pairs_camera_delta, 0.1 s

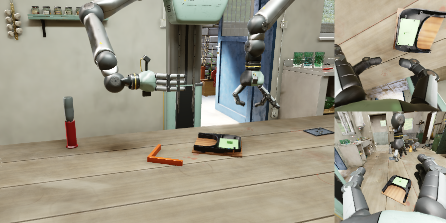R 33 -122 1099, 96 -7 27, 28 25 -93, 120, tips 0 -70 145, 23 68 147, 0 68 147, -23 68 147. L 333 -20 1151, -1 97 22, -97 -6 22, 36, tips 0 28 129, 23 -103 129, 0 -26 130, -23 -99 133. Base. Camera 1211, 0 -97 -26

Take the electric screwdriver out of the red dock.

R: position x=-3 y=+1 z=-1 rotation rx=+0.1 ry=+0.1 rz=-0.1 grip=-1 thumb thumb_x=+0 thumb_y=+0 thumb_z=+0 index index_x=+0 index_y=+0 index_z=+0 middle middle_x=+0 middle_y=+0 middle_z=+0 ring ring_x=+0 ring_y=+0 ring_z=+0 | L: position x=-4 y=+0 z=-1 rotation rx=+0.1 ry=+0.1 rz=-0.1 grip=-1 thumb thumb_x=+0 thumb_y=+0 thumb_z=+0 index index_x=+0 index_y=+1 index_z=+0 middle middle_x=+0 middle_y=+0 middle_z=+0 ring ring_x=+0 ring_y=-4 ring_z=-4 | base forward=+0 left=+11 turn_left=+0.0
